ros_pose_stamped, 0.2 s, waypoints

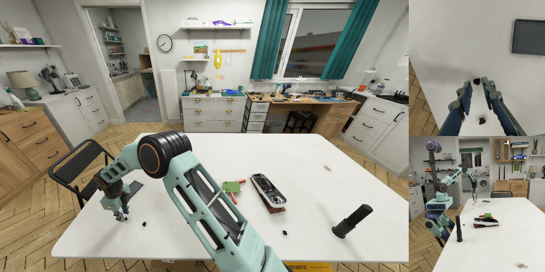R 349 531 50, 1 13 -99, 100 -8 0, 25. Base. Head 1 33. Camera 9 137 725, 84 1 -54, 1 -100 0
pose: {position: {x: 0.3487, y: 0.5312, z: 0.0501}, orientation: {x: -0.734, y: -0.676, z: -0.045, w: 0.045}}
gripper: {position: 0.0249}
base: {forward: 0.0000, left: 0.0000, turn_left: 0.000}
head: {pan: 0.015, tilt: 0.574}

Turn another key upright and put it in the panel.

pose: {position: {x: 0.3487, y: 0.5312, z: 0.0461}, orientation: {x: -0.735, y: -0.675, z: -0.048, w: 0.046}}
head: {pan: 0.015, tilt: 0.573}
